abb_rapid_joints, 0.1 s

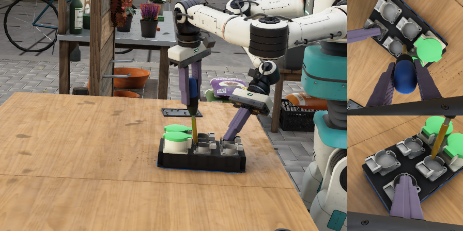R joints 82 6 -128 116 8 -54 -81, 349 118 827, 42 57 -70, 80 -60 0, 0. L joints 78 45 -77 97 94 -88 14, 466 173 958, -7 -23 -97, 58 78 -22, 36. Torso joints 399. Base. Camera 337 1789 1363, 10 -96 -27, -99 -12 6
T_ROB_R: MoveAbsJ [81.7,6.0,-128.3,116.1,8.2,-53.8,-81.4], vmax, fine, tool0;
T_ROB_R: g_MoveTo 0.0;
T_ROB_L: MoveAbsJ [78.3,45.3,-76.8,96.7,93.9,-88.3,14.5], vmax, fine, tool0;
T_ROB_L: g_MoveTo 35.8;
Set_torso [399.1];
Set_base [0.0,0.0,0.0];

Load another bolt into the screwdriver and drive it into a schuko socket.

T_ROB_R: MoveAbsJ [80.7,5.1,-129.4,114.2,9.6,-52.7,-81.8], vmax, fine, tool0;
T_ROB_L: MoveAbsJ [78.8,43.5,-76.4,91.9,96.8,-90.5,12.2], vmax, fine, tool0;
T_ROB_L: g_MoveTo 26.3;
Set_torso [398.3];
Set_base [0.0,-0.1,0.0];
